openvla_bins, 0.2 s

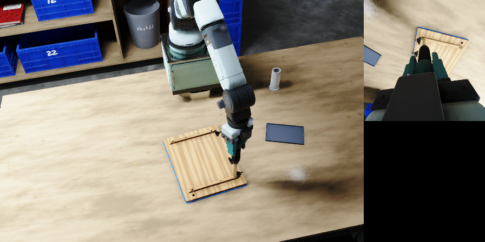R 180 88 1285, 7 70 71, -75 51 -42, 35. Camera 1173, -6 -70 -71

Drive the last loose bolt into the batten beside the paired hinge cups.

128 129 130 128 128 128 69
